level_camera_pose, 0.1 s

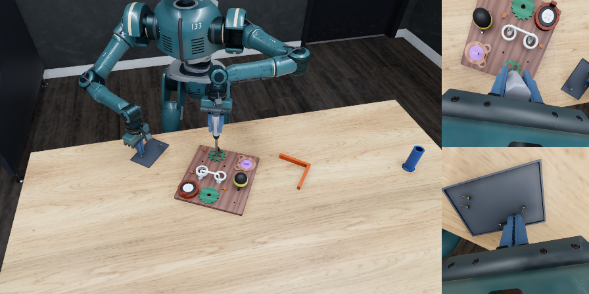R -346 1029 985, 0 100 0, -48 0 -88, 2. L -26 872 948, -5 94 -34, -99 0 15, 28. Base. Camera 1044, 0 72 70, 100 1 0
R414757496500600500452500412002 L493718487495594466401500515028 B500500500

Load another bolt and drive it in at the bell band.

R414758496500600500453500412000 L493718487495594467401500515000
